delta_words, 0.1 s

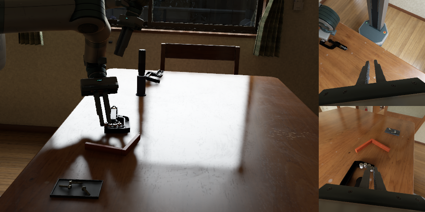R -164 459 1194, 25 69 -68, -95 4 -30, 13. L -164 302 1624, -31 92 -25, -63 0 78, 18. Base. Camera 490, 1 31 95, 100 -4 0

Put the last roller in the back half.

R right 1 down 1 tipaway 0 open 15 L right 0 tipaway 0 B500500500
